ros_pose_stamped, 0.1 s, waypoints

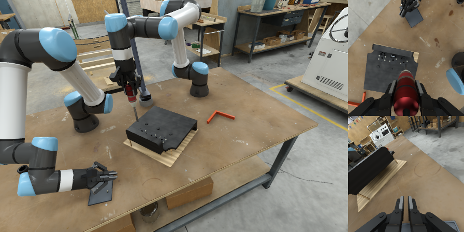R 571 -322 73, -7 85 -51, 88 -19 -44, 8. L 365 -136 335, 1 -2 -100, -70 -71 1, 37. Camera 1076 -218 724, -72 29 -63, 41 91 -5
right_pose: {position: {x: 0.5711, y: -0.3219, z: 0.0729}, orientation: {x: -0.738, y: -0.461, z: -0.227, w: 0.437}}
right_gripper: {position: 0.0080}
left_pose: {position: {x: 0.3655, y: -0.1357, z: 0.3354}, orientation: {x: 0.925, y: -0.380, z: 0.012, w: 0.009}}
left_gripper: {position: 0.0370}

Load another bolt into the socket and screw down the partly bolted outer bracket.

right_pose: {position: {x: 0.5714, y: -0.3238, z: 0.0719}, orientation: {x: -0.772, y: -0.442, z: -0.210, w: 0.405}}
right_gripper: {position: 0.0090}
left_pose: {position: {x: 0.3549, y: -0.1297, z: 0.3242}, orientation: {x: 0.934, y: -0.357, z: 0.010, w: 0.010}}
left_gripper: {position: 0.0271}
